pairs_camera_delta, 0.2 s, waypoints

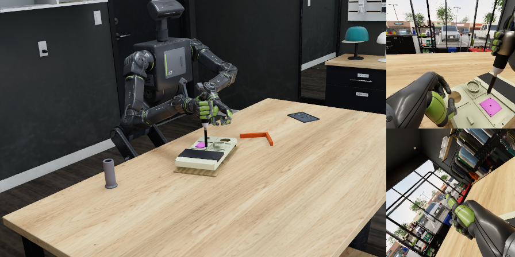R 102 -100 1784, 95 -3 -31, -29 27 -92, 0, tips 66 95 80, 22 37 74, 5 32 69, -11 31 68, -28 42 73. L 118 -8 1969, -15 93 -33, -84 5 53, 2, tips 17 -35 106, 18 -60 108, 7 -43 74, -10 -40 66, -21 -39 59. Base. Camera 731, -6 -94 -32

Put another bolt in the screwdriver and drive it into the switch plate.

R: position x=-1 y=+2 z=+0 rotation rx=+0.1 ry=+0.0 rz=+0.3 thumb thumb_x=-2 thumb_y=+0 thumb_z=+0 index index_x=+0 index_y=+2 index_z=-5 middle middle_x=+0 middle_y=+3 middle_z=-6 ring ring_x=+0 ring_y=+2 ring_z=-4 little little_x=+0 little_y=+0 little_z=-1 | L: position x=+0 y=+0 z=+0 grip=-1 thumb thumb_x=+0 thumb_y=+0 thumb_z=+0 index index_x=+0 index_y=+0 index_z=+0 middle middle_x=+0 middle_y=+0 middle_z=+0 ring ring_x=+0 ring_y=+0 ring_z=+0 little little_x=+0 little_y=+0 little_z=+0 | base forward=+0 left=+0 turn_left=+0.0
